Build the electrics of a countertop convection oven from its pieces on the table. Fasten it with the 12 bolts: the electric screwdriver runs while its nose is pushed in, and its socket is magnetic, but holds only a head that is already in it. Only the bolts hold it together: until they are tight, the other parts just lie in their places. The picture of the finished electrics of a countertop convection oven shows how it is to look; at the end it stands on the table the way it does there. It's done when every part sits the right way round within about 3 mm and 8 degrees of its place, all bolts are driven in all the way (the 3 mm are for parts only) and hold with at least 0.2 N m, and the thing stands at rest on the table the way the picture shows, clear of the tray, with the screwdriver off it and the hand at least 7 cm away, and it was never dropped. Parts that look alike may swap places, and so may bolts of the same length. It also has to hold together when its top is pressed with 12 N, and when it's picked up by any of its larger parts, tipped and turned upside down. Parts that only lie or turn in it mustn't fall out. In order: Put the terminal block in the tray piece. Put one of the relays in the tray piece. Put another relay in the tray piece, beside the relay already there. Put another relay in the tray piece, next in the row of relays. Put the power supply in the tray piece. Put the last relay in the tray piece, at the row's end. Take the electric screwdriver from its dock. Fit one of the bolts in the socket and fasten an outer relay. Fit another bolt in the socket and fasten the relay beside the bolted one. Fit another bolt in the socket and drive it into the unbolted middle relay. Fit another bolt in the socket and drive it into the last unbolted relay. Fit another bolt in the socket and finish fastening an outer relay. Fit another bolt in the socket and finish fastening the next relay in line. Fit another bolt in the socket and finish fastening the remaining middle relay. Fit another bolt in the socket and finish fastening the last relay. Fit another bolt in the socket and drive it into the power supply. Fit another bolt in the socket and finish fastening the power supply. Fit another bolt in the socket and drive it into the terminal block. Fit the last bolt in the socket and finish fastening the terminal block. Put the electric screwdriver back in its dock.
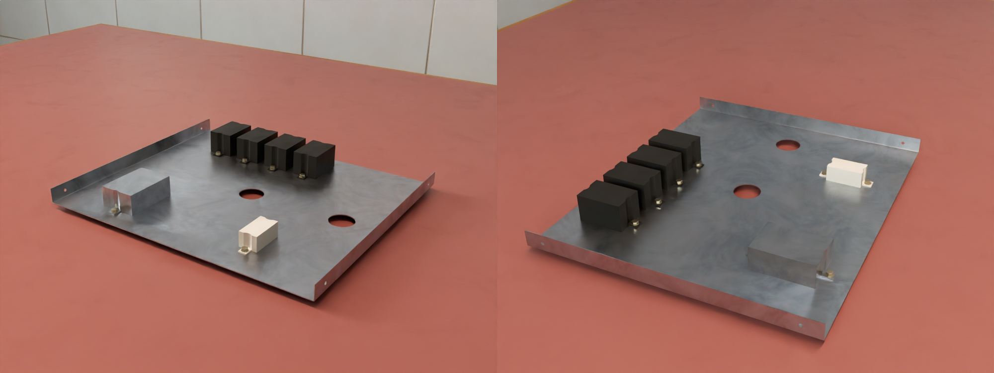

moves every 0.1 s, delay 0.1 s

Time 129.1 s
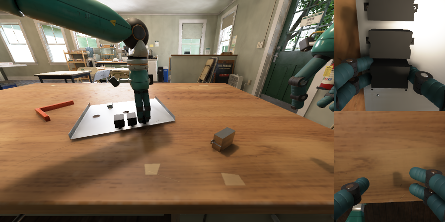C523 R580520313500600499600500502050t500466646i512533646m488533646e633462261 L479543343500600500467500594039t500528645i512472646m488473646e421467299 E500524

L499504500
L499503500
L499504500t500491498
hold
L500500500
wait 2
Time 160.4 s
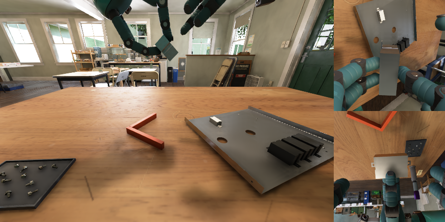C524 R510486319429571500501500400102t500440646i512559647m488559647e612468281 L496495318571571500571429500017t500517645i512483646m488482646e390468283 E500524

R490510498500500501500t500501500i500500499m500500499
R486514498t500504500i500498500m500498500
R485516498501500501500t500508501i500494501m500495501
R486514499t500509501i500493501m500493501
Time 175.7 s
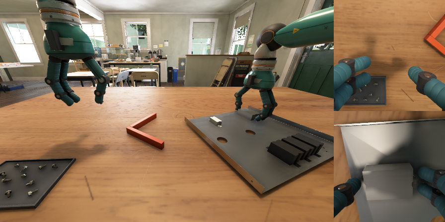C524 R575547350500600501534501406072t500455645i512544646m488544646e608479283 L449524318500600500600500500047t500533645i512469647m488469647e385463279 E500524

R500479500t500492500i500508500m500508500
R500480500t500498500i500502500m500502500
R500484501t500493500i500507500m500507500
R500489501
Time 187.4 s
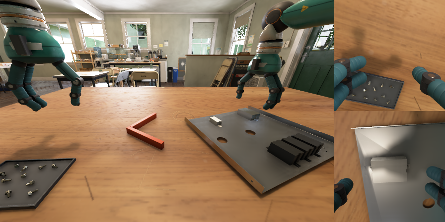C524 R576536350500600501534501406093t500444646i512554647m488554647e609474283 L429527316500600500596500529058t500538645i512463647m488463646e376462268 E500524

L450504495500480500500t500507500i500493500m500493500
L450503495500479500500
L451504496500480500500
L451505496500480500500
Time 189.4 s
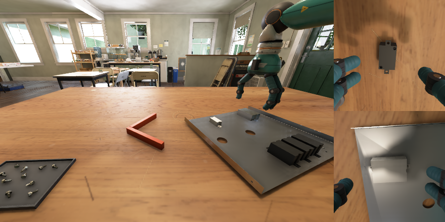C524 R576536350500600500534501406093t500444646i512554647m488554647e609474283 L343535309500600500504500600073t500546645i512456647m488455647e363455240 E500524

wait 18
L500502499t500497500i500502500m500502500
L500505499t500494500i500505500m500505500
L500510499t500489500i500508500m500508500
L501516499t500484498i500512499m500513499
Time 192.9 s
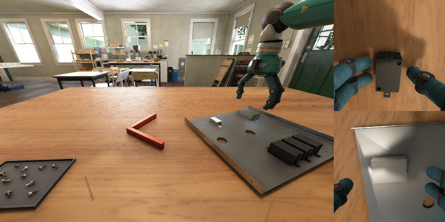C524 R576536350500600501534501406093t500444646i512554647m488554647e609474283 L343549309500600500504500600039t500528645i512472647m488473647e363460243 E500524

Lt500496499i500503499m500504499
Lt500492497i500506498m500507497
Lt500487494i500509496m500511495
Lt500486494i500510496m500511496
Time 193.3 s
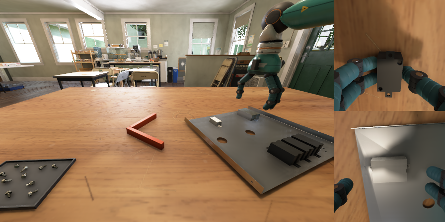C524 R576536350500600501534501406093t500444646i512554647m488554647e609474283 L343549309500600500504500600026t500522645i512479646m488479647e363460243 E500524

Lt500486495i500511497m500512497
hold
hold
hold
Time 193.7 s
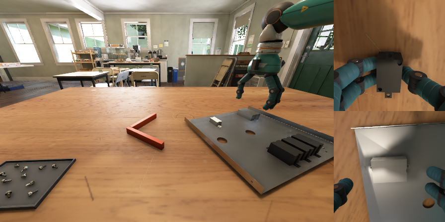C524 R576536350500600501534501406093t500444646i512554647m488554647e609474283 L343549309500600500504500600024t500521645i512479646m488480646e363460243 E500524

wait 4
L500496500
L501492500
L503485500500499499500
L505480501499498498500
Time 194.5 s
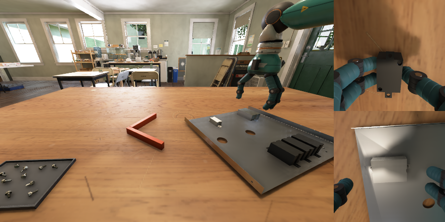C524 R576536350500600500534501406093t500444646i512554647m488554647e609474283 L344547309500600500504500600024t500521645i512479646m488480647e363460243 E500524

L512477502499494496500
L520476502498490493500
L531476502497485490500
L540478501497481488500
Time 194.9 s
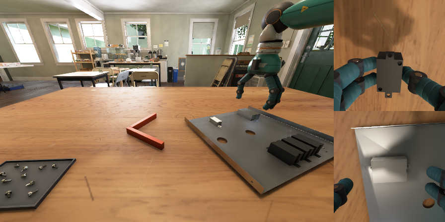C524 R576536350500600501534501406093t500444646i512554647m488554647e609474283 L351537309508600499493502600024t500521645i512479646m488480647e363456241 E500524

L546479502496479487500
L549480504495479486500
L549482505494479485500
L547481505493479485500
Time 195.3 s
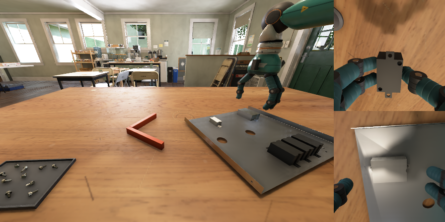C524 R576536350500600500534500406093t500444646i512554647m488554647e609474283 L371528311528596498464512592024t500521645i512479646m488480647e363453240 E500524

L546481506492480486500
L545483506491482486500
L545483504490482486500
L546482502490481486500
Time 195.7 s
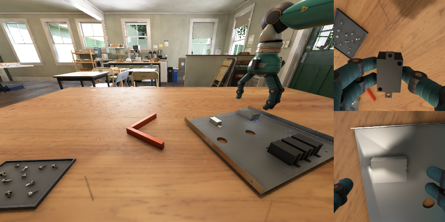C524 R576536350500600500534500406093t500444646i512554647m488554647e609474283 L392520313548588498443533575024t500521645i512480646m488480647e364453241 E500524

R497496498499502503500 L546482502489481486500
R494492495498504507500t500501500i500499500m500499500 L545482502487482486500m500512496e502498504
R488483492498509512500 L546482503486484486500
R481474489497513518500t500501500 L547481503485484485500
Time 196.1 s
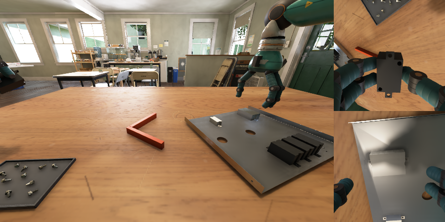C524 R573534349493600499530501405092t500445646i512554647m488554647e610474283 L412511314565576499435557550024t500521645i512480646m488480647e364452242 E500524

R477467486495516524500 L547481503484485485500
R474465482493519528500 L547481505484486486500
R474465481491519529500t500504500i500497500m500497500 L546482505484487486500
R473465482489518529500t500507500i500494500m500494500 L546483504483488486500
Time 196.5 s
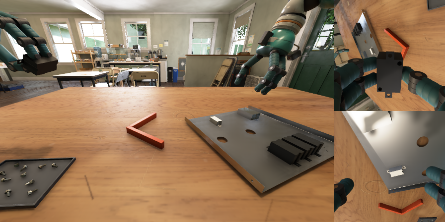C524 R562519342457590498504500400091t500446646i512554647m488553647e617472277 L433502316580560498441579519024t500521645i512480646m488480647e365453246 E500524

R471466482487517529500t500499500i500499500m500499500 L547483503482489486500
R471466482485516530500t500497500i500502500m500502500 L548482502481490486500
R472466482484514529500i500503500m500503500 L549482502480490486500e507505517
R473466483483512529500t500499500 L549482503480491486500
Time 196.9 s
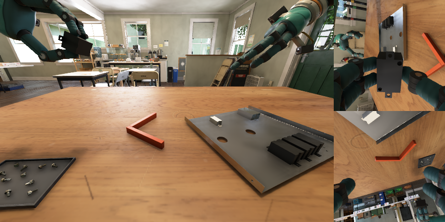C524 R549503334423564497484476404088t500447646i512552647m488552647e623474269 L454494317591541498459590487024t500521645i512480646m488480647e367457252 E500524

R473465483482509529500 L548483503480492486500
R472468482480507529500 L549487504479494486500
R471467483481506527500 L547482505480495486500
R470471483482505525500 L546481504479496486500
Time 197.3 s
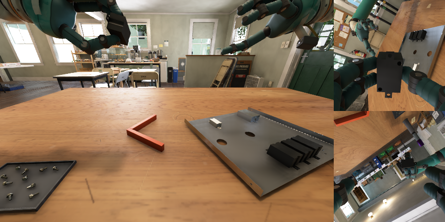C523 R537486329403526498487445417089t500446646i512553647m488553647e627478264 L477486321598521498480587455024t500521645i512480646m488480647e372460264 E500524

R469479487487503519500 L542482503481497487500
R468486491492502513500 L537484501484497489500
R469493495496501507500 L527488501488497492500
R474498497 L516493501492498495500
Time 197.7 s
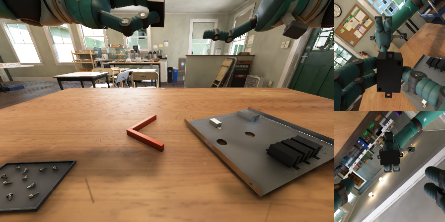C523 R523478324400501500500430429089t500446646i512553647m488553647e626485263 L494478322600503499497574433024t500521645i512480646m488480647e379467274 E500524

R481500498 L507497501496499497500
R488501499
R495500500
R498500500
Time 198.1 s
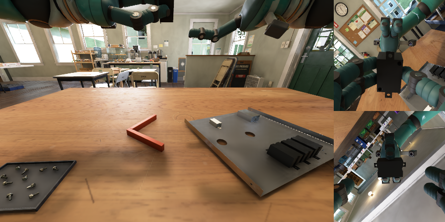C524 R516477323400500500500430429089t500446646i512553647m488553647e623487267 L497477323600500500500570429024t500521645i512480646m488480647e381469276 E500524

hold
hold
L500499500
hold
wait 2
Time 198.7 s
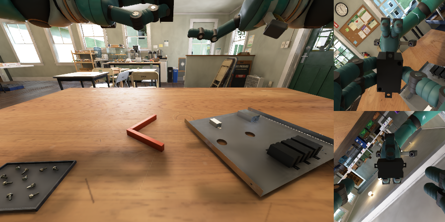C523 R516477323400500500500430429089t500446646i512553647m488553647e623487267 L497477323600500500500570429024t500521645i512480646m488480647e381469276 E500524

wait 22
R499500500t500502500i500499500m500499500
R496500500499500500500
R491500499499501501500t500505500i500495500m500495500
R485500499499501501500t500503500i500498500m500498500
R481500499t500506500i500496500m500496500
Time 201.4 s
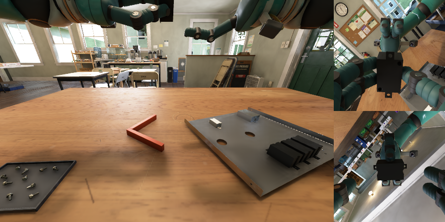C523 R513477323400499501500429430083t500449646i512550647m488550647e622488268 L497477323600500500500570429024t500521645i512480646m488480647e381469276 E500524

R479499499499501500500t500509500i500493500m500493500
R480500499i500494500m500494500 Lt500487496
R485499499t500509499i500492500m500492500
R490499500t500505500i500495500m500495500
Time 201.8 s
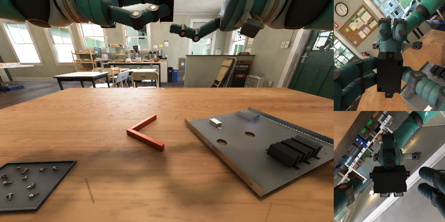C523 R504477323400499501500428431069t500458646i512544647m488544647e618488272 L497477323600500500500570429024t500521645i512480646m488480647e381469276 E500524

R493499500t500498500i500499500m500499500
R496500500
Rt500496500
hold
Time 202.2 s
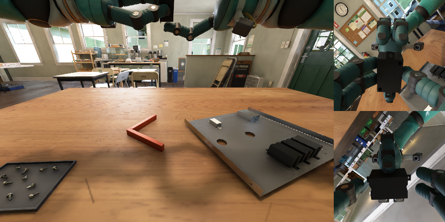C523 R502477322400499501500428431067t500458645i512542647m488542647e617488274 L497477323600500500500570429024t500521645i512480646m488480647e381469276 E500524

Rt500504500i500497500m500497500
Rt500512500i500488500m500488500
Rt500512500i500488500m500488500
Rt500512500i500488500m500488500
Rt500504500i500496500m500496500
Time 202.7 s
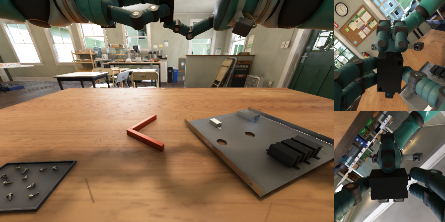C523 R502477323400499501500428431047t500468646i512532647m488532647e617488274 L497477323600500500500570429024t500521645i512480646m488480647e381469276 E500524

Rt500504499i500497499m500497499
Rt500507498i500496499m500496499
Rt500511497i500493498m500493498 Lt500486495
hold
Rt500510497i500491498m500492498
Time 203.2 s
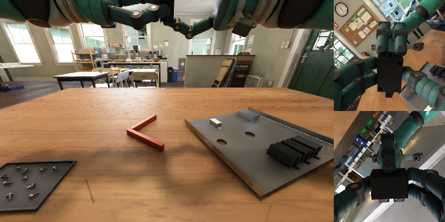C523 R502477323400499501499428431039t500472645i512528646m488528646e617488274 L497477323600500500500570429024t500521645i512480646m488480647e381469276 E500524

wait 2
Rt500510498m500492499
hold
Ri500492499
Lt500491497i500507498m500508497
Lt500498500i500502500m500502500
Lt500501500i500499500m500499500
Lt500502500i500497500m500497500
Lt500503500i500496500m500496500
Lt500505500i500495500m500494500
Lt500509500i500492500m500491500
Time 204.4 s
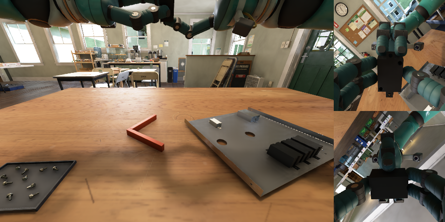C523 R502477323400499501500428431038t500472645i512528647m488527646e617488274 L497477323600500500500570429031t500525646i512476647m488477647e381469276 E500524

Lt500507500i500493500
hold
hold
L499501500t500501500m500499500
L495501500i500499500m500499500
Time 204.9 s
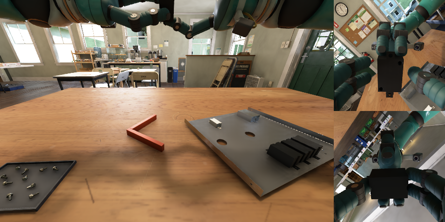C523 R502477323400499501500428431038t500472645i512528647m488527646e617488274 L497477323600500500500570429046t500532646i512469647m488469647e381469276 E500524

L489500501t500502500i500498500m500498500
L481500501
L475501500t500503500i500497500m500497500
L472501500
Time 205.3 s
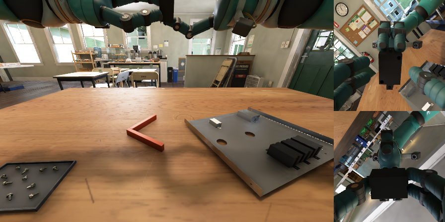C523 R502477323400499501500428431038t500472645i512528647m488527646e617488274 L492477323600500500500570429049t500534646i512468647m488468647e378468273 E500524

L473501500i500498500m500498500
Ri500492498 L481500500
L489500501
hold
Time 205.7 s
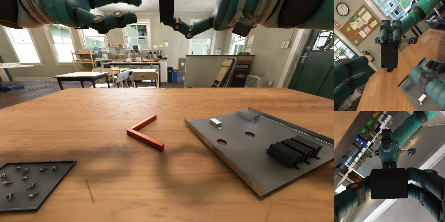C523 R502477322400499501500428431038t500472645i512528646m488527646e617488274 L482477323600500500500570429053t500536646i512465647m488466647e374466268 E500524

hold
hold
hold
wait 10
R502501500 L498500500500500501500
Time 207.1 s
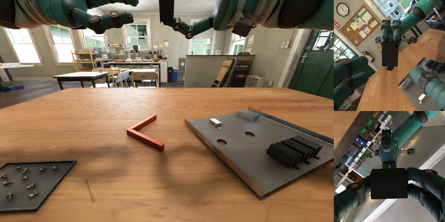C523 R502477323400499501500428431038t500472645i512528646m488527646e617488274 L481477323600500500500570429053t500536646i512465647m488465647e374466267 E500524

R506503500502500498500 L493499500501500505500
R512506500504499494500 L486499501502501510500
R520511499508498489500 L476500502503501517500
R529517497511497485500 L466500502504501525500
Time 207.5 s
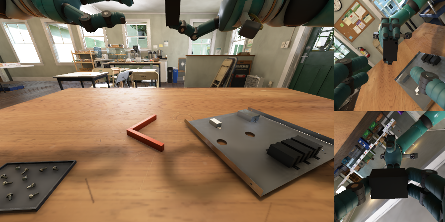C523 R506479322400505501496431428038t500472645i512528646m488527646e618486273 L476477324599510499492571431053t500536646i512465647m488465647e373462266 E500524

R536521494513497482500 L459499502505502531500
R539524493514496480500 L455499503505503534500
R540525495514495479500 L452501504504503535500
R541523497514495478500 L452502505504503535500
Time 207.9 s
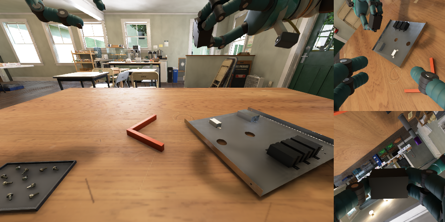C523 R522489320405532499484450415038t500472645i512528646m488527646e626476266 L458478325584554499458565437054t500536646i512465647m488465647e371448260 E500524

R541521497514494478500 L452501506504504536500
R540521496513492479500 L453501505503505537500
R540522495512490479500 L455503504503506537500
R540523495511489479500 L458504504502506534500
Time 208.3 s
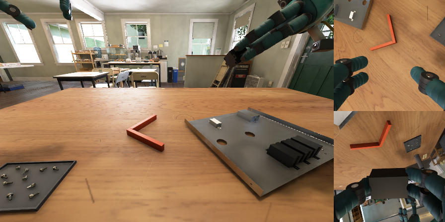C523 R540500318421561500481475405038t500472645i512528646m488527646e631467259 L435479327545589499426537443054t500536646i512465647m488465647e374441261 E500524

R541523496511489478500 L464504503501505530500
R542524497510488478500 L471503502501504525500
R541525497509487479500 L481503500500504517500e505493504
R540526497508487479500 L489503499500503510500
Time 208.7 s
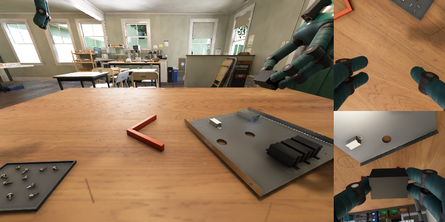C523 R559511317444583499494495400038t500472645i512528646m488527646e632462255 L420481328506600500414505449054t500536646i512465647m488465647e378438265 E500524

R540525496506486479500
R540527494505486478500
R540525494505486478500
R537525493504486480500
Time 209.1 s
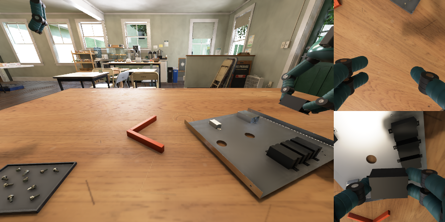C523 R577523314473596499514503401038t500472645i512528646m488527646e633461253 L418483328500600500413500450054t500536646i512465647m488465647e378437265 E500524

R533527494503487482500
R526527496502490486500
R517525497501493491500
R509520499501496495500
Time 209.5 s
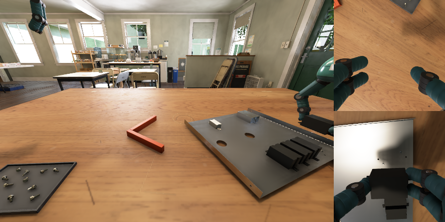C523 R591535312497600500532501405038t500472645i512528646m488527646e634462251 L418483328501600500413500450054t500536646i512465647m488465647e378437265 E500524

R504514499
R501508500
hold
hold
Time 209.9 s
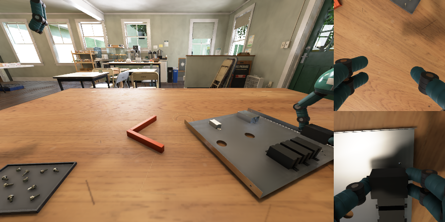C523 R593540312499600500534501406038t500472645i512528646m488527646e634464252 L418483328501600500413500450054t500536646i512465647m488465647e378437265 E500524

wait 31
R500502500
R500503500
R500505500
R500505500499499500500
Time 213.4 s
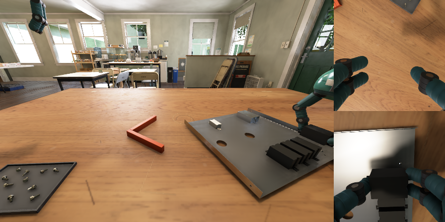C523 R592541312499600500534501406038t500472645i512528646m488527646e634464252 L418483328501600500413500450054t500536646i512465647m488465647e378437265 E500524

R500506500
R500506500
R500506499499500500500
R501505499
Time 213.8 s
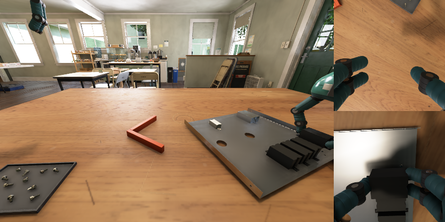C523 R592543312499600500535500406038t500472645i512528646m488527646e634466252 L418483328501600500413500450054t500536646i512465647m488465647e378437265 E500524

R501504499500499500500
R500504500
R500504500
R500504500
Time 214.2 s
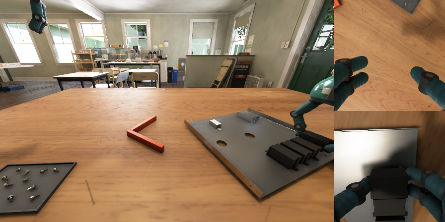C523 R593545312499600499536499407038t500472645i512528646m488527646e633467253 L418483328501600500413500450054t500536646i512465647m488465647e378437265 E500524

R500503500
R500503500
R500503500
R500503500
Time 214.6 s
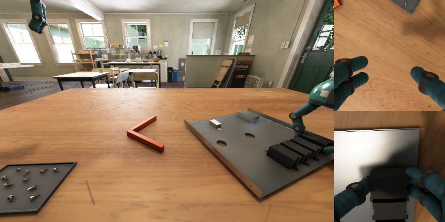C523 R593547312499600499536499407038t500472645i512528646m488527646e633468253 L418483328501600500413500450054t500536646i512465647m488465647e378437265 E500524

R500502500
R500502500
R500502500
R500503499
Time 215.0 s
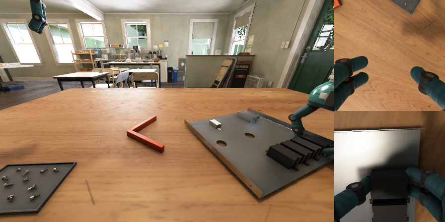C523 R593548312499600499536499407038t500472645i512528646m488527646e633468253 L418483328501600500413500450054t500536646i512465647m488465647e378437265 E500524

hold
R500500500
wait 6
Rt500507499i500495499m500495499
Rt500502500i500499500m500499500
Rt500499500i500501500m500501500
Rt500498500i500502500m500502500
Rt500497500i500503500m500504500
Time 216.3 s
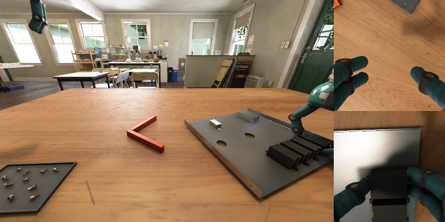C523 R593548312499600499536499407041t500471646i512529647m488529647e633468253 L418483328501600500413500450054t500536646i512465647m488465647e378437265 E500524

Rt500494500i500505500m500505500
Rt500493500i500506500m500506500
hold
Rm500503500
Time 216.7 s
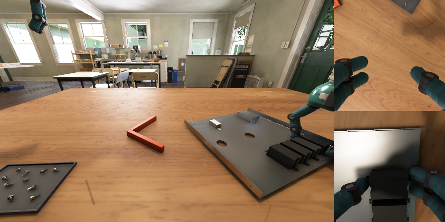C523 R593548312499600499536499407052t500465646i512534647m488534647e633468253 L418483328501600500413500450054t500536646i512465647m488465647e378437265 E500524

hold
R500499500t500498500i500502500m500503500
R500496500i500502500
R499492501t500495500i500506500m500506500
R499486501t500495500
